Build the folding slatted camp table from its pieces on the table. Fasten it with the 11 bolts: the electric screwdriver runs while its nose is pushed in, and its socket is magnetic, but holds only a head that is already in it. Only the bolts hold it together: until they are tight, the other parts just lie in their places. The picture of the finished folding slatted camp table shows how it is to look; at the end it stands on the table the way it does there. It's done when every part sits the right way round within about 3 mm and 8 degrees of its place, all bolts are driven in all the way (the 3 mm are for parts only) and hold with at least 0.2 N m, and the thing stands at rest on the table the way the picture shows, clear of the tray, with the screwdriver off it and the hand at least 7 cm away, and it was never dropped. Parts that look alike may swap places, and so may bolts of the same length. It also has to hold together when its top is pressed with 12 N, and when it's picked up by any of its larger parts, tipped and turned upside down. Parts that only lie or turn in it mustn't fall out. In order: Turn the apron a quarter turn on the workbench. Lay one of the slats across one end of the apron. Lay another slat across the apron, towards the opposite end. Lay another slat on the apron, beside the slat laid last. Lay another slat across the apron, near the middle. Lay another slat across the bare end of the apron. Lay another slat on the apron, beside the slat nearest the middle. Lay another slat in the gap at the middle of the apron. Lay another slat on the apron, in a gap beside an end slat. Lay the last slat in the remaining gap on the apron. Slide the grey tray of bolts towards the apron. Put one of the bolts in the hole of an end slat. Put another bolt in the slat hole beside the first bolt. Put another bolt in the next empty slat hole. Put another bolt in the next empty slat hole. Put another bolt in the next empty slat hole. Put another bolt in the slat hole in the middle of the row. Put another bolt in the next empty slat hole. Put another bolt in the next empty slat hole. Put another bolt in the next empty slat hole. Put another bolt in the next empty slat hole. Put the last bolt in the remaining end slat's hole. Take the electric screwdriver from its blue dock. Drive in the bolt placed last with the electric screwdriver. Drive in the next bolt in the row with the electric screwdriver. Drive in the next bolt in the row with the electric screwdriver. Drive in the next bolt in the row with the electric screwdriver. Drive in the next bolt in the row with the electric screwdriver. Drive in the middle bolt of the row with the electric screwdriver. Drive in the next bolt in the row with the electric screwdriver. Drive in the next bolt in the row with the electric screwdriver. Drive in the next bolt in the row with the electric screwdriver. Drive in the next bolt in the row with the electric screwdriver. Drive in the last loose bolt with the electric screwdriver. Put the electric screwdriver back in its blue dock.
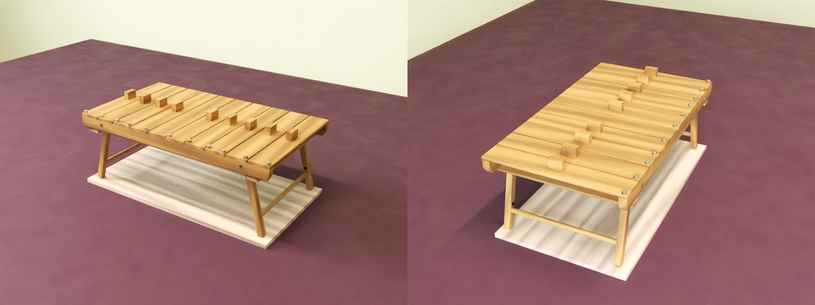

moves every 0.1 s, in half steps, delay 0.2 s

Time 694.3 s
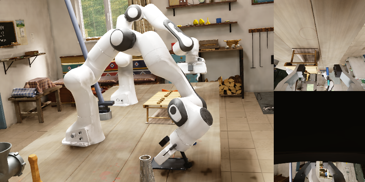C513 R513643552441571538446500416013e492524603 L585608773485591461593500464060e501487804

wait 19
R500500500500500500514
R500500500500500500506
hold
hold
hold
hold
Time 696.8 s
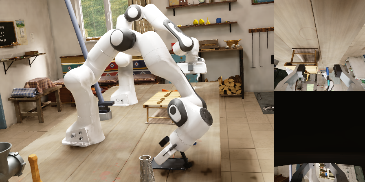C513 R513643552441571538446500416020e492524603 L585608773485591461593500464060e501487804

hold
R500492500
R500482500
R500472500500508498500
R496468499497516497503
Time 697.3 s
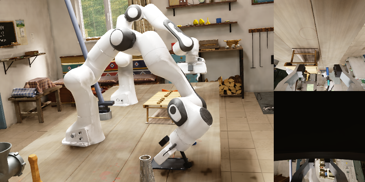C513 R513643552441571539446500416019e492524603 L585608773485591461593500464060e501487804

R493472497497532497500
R492484502497546497500
R488492501500556498500e482488483
R488492501502558500500
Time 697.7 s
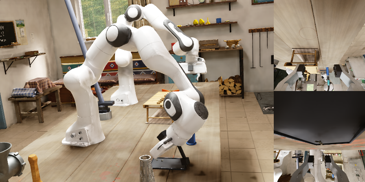C513 R512637552449573546433500426022e489519603 L585608773485591461593500464060e501487804

R488494501504550501500
R492498500504538501500
R494506501504524501500
R496514501504512501500
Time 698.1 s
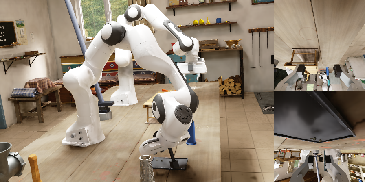C513 R510635552468572561411500454022e485517599 L585608773485591461593500464060e501487804

R498514500
R500506500500500500500
hold
hold
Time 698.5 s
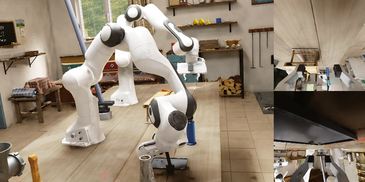C513 R509637552475570566407500464022e485518596 L585608773485591461593500464060e501487804

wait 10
R500500500500500500489
R497508507
R495516515
R495524515
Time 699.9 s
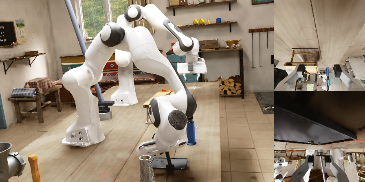C513 R509637552475571566407500464022e485518597 L585608773485591461593500464060e501487804

R496526509
R497520503
R498512500
R502504500
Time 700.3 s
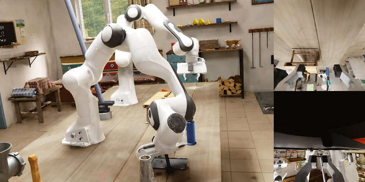C513 R508641554475571566407500464011e486519597 L585608773485591461593500464060e501487804

R500504500
R500504500
R500504500
hold
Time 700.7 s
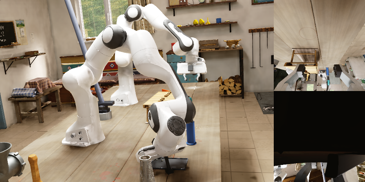C513 R508643555475571566407500464011e486520596 L585608773485591461593500464060e501487804

R500502500500500500489
hold
hold
hold
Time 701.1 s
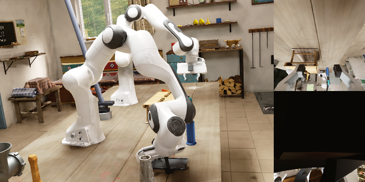C513 R508644555475571566407500464012e486521596 L585608773485591461593500464060e501487804

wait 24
R500492502
R501480504
R504454509501494494500
R506434517504486489500
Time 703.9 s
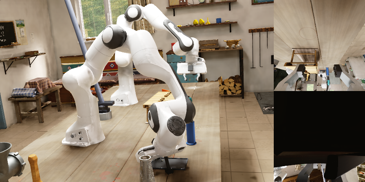C513 R508643555475570566407500464006e486520596 L585608773485591461593500464060e501487804

R512420528504476483500
R513416540506470478500
R516414546507466476500
R516414546507466476500
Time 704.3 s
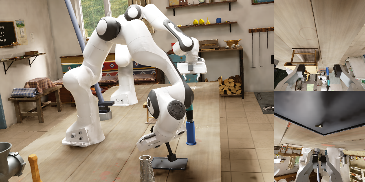C513 R509629559474572565412510453006e481511601 L585608773485591461593500464060e501487804

R516416546507464476500
R516414546507464476500
R517420550509464476500
R520424553511462473500
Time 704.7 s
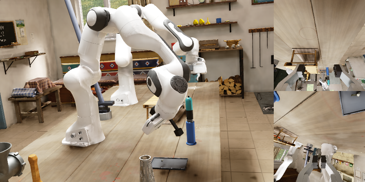C513 R512613568471574561428526435006e470498609 L585608773485591461593500464060e502487804

R520432557511458473500
R520436557510456471500
R521446561512452471500
R522452563514450470500
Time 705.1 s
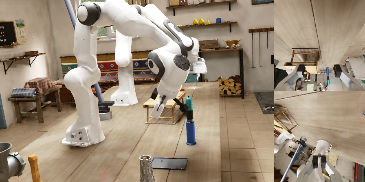C513 R516595580469576557460544419006e459490616 L585608773485591461593500464060e502487804

R520462565515448472500
R522468565514448470500
R523478567515448472500
R523486569515446472500
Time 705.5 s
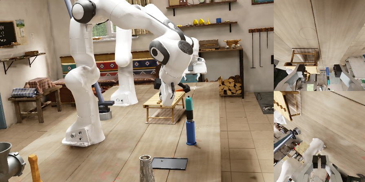C513 R520587592465578553497555417006e452486622 L585608773485591461593500464060e502487804

R523496569517446474500
R523498569517446474500
R523498569517446474500
R525498568519444473500
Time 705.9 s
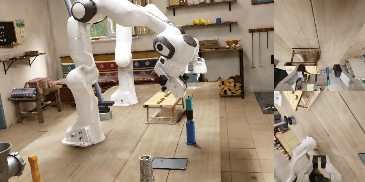C513 R525583606462580547541560431006e449485626 L585608773485591461593500464060e501487804

R525500566519444475500
R525502568520446477500
R523504569520446477500
R523508567520444479500
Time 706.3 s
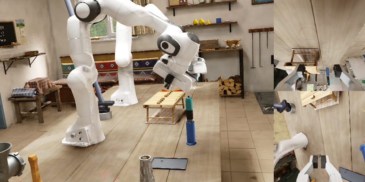C513 R530583623458581541577555469006e450484629 L585608773485591461593500464060e501487804

R523512569521444481500
R523516569521444481500
R523524567521444481500
R521530567521446483500
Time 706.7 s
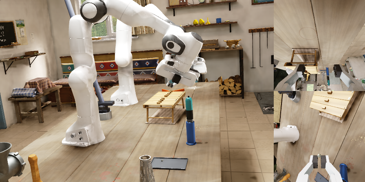C513 R535585637455582535589544512006e453485632 L585608773485591461593500464060e501487804

R520538565521446485500
R522544565521448485500
R522550563522448487500
R519554561522448487500
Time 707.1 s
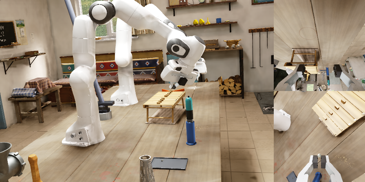C513 R540592651451583528579528554006e460488634 L585608773485591461593500464060e501487804

R519556559522450487500e546526523
R519554559522452489500
R513552552519460492500
R503550540515468495500
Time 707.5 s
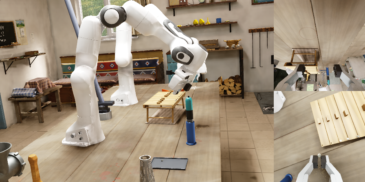C513 R544602662449583524558513581006e470493638 L585608773485591461593500464060e501487804

R493540526509482496500
R487530515
R491516506
R495506503500500500500
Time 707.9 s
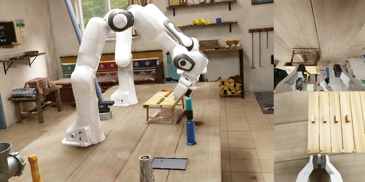C513 R544613672447582520537500593006e477498641 L585608773485591461593500464060e501487804

hold
hold
hold
hold
hold
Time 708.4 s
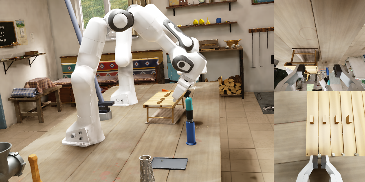C513 R543614672447582520537500593006e477498641 L585608773485591461593500464060e501487804

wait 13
R502500500
R504502501502500498500
R504504501501502496500
R502506502
R500506502
R500508500
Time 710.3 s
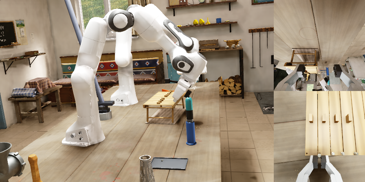C513 R544614672448583521537499593006e477498641 L585608773485591461593500464060e501487804

R500506500
R500506500
R500506500
R500506500
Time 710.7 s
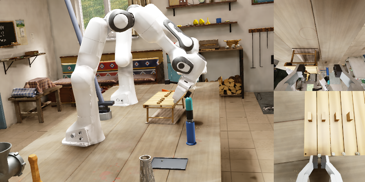C513 R544616673449583521537499593006e478499641 L585608773485591461593500464060e501487804

R500506500
hold
hold
hold
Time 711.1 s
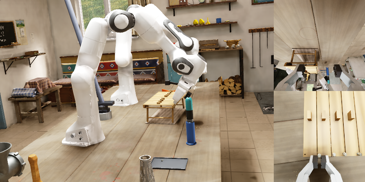C513 R544617673449583521537499593006e478499641 L585608773485591461593500464060e501487804

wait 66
R500500500500500500514
R500500500500500500505
hold
hold
hold
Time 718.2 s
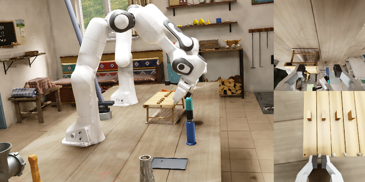C513 R544617673449583521537499593009e478499641 L585608773485591461593500464060e501487804

hold
R502494500
R507484496
R512472487496506501511
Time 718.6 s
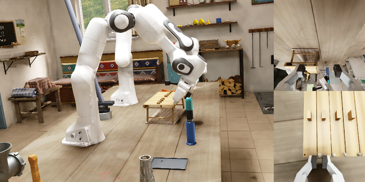C513 R544617673449583521537499593011e478499641 L585608773485591461593500464060e501487804

R509466476492518502500
R503464465486532501500
R494470452480546502500
R486474444476554503500
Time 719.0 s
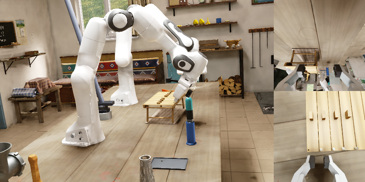C513 R546612670450584522543502590022e476497640 L585608773485591461593500464060e501487804

R485474438476560503500
R483472442478560505500
R483474442480560504500
R483474442481560506500
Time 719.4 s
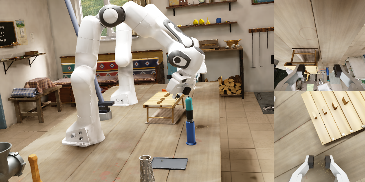C513 R543606659457587526573516566022e468492638 L585608773485591461593500464060e502487804

R483472442481562508500
R483472440483562508500
R483472442486560509500
R483472440488562509500
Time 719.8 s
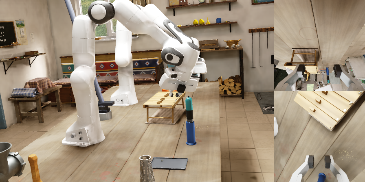C513 R540601647466589531593527524022e458487635 L585608773485591461593500464060e502487804

R485472440488562511500
R485474440490562510500
R483476442492562512500
R483478440492562512500
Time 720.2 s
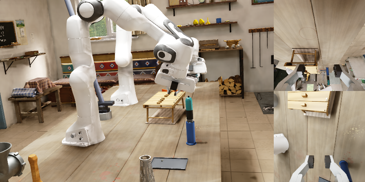C513 R537596636475590535593533483022e448484632 L585608773485591461593500464060e501487804

R481482441495562513500
R481486439497564513500
R483492440497564515500
R483500440499562516500
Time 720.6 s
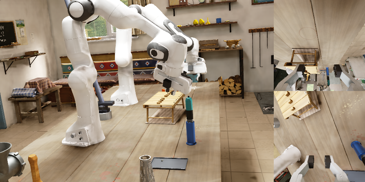C513 R533590622485591539568538437022e441482630 L585608773485591461593500464060e502487804

R483508440501562516500
R483514438503564516500
R483520440504562518500
R483528440506560517500
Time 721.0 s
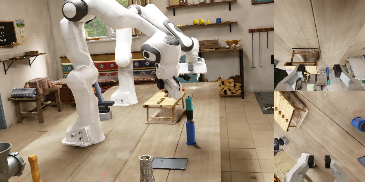C513 R529590609495590544526543414022e438482628 L585608773485591461593500464060e501487804

R483532442506560517500
R483538442508560519500
R484542444510558518500
R484546444512556518500
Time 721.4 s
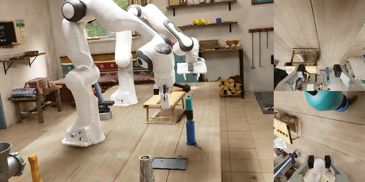C513 R526595596504588547480547414022e440483626 L585608773485591461593500464060e501487804

R484544446512556518500
R484546444512556520500
R483546442515556521500
R483548442517556521500
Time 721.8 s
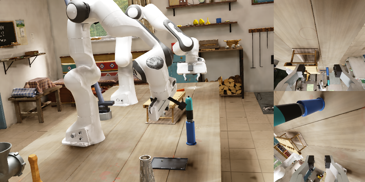C513 R523604584513585551440548436022e447485621 L585608773485591461593500464060e501487804

R483546442519554521500
R484546444519554522500
R484548444519554522500
R486548446521552522500e549538463
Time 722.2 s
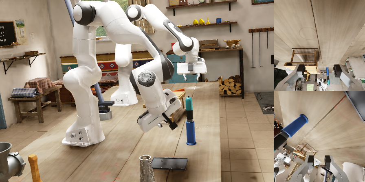C513 R519614572522581554413542472022e457490614 L585608773485591461593500464060e501487804

R483548442523552524500
R483546442525550523500
R483546442525550523500
R485542448525546521500
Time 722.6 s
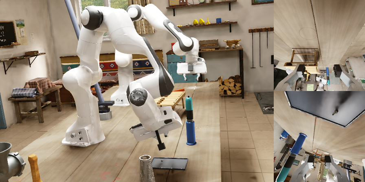C513 R516624560529577557404526514022e467497606 L585608773485591461593500464060e501487804

R486536456522538518500
R491532469515526513500
R497528484508514507500
R499520494502506502500
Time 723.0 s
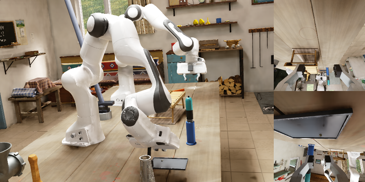C513 R513632551536572559411507545022e473507596 L585608773485591461593500464060e501487804

R498508498500502500500
hold
R500500500
hold
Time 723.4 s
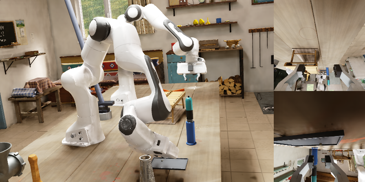C513 R512637547538570560416500554022e475510593 L585608773485591461593500464060e501487804

hold
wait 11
R500500500500500500489
R503502503
R504504511500498500500
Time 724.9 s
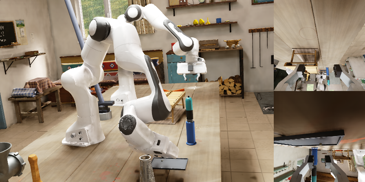C513 R512637547538570560416500554022e475510593 L585608773485591461593500464060e501487804

R506510519500494500500
R509518523500492500500
R506522519
R502522510
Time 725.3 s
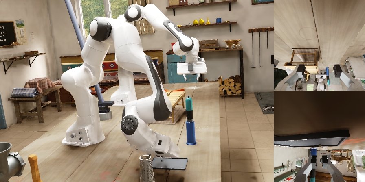C513 R513638549537571560415500552011e475510594 L585608773485591461593500464060e501487804

R500514500500500500500
R500510500
hold
R500506500
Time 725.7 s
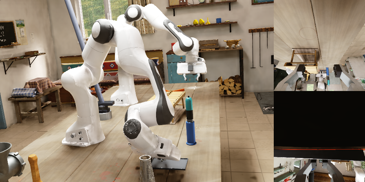C513 R514643552536570561414500550011e477513593 L585608773485591461593500464060e501487804

hold
R500506500
R500502500500500500489
hold
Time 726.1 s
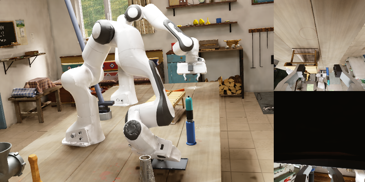C513 R514644552536570561414500550012e477513593 L585608773485591461593500464060e501487804

hold
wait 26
R500496500
R500484502
R504466507495494497500
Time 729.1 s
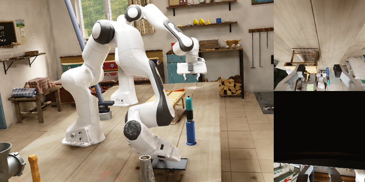C513 R514644552536570561414500550006e477514593 L585608773485591461593500464060e501487804

R506452519490482490500
R509446531482470483500
R511448543477458478500
R515448552475450477500
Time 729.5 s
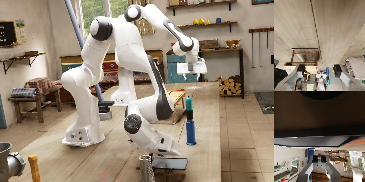C513 R514638554535571561411505545006e475509596 L585608773485591461593500464060e501487804

R516448556474446475500
R516448554476446474500
R513450552478444476500
R514448554478444476500
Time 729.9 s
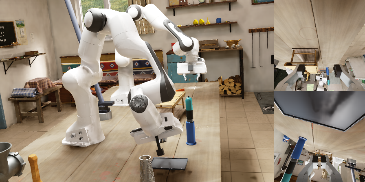C513 R517628562529576559404524516006e468498606 L585608773485591461593500464060e502487804

R516448554480444476500
R516448554481444478500
R516450556483442479500
R516448554485442479500
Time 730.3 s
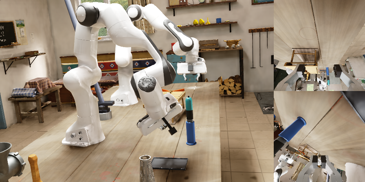C513 R520617573521581555413541472006e458490614 L585608773485591461593500464060e502487804

R516448554487440478500
R516446554487440478500
R514448556490440480500
R514452554492440481500
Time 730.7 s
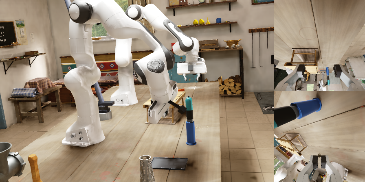C513 R523605586510585551446548431006e448485621 L585608773485591461593500464060e502487804

R516458554492438481500
R516464556494436481500
R515470558496436482500
R514478556499436484500
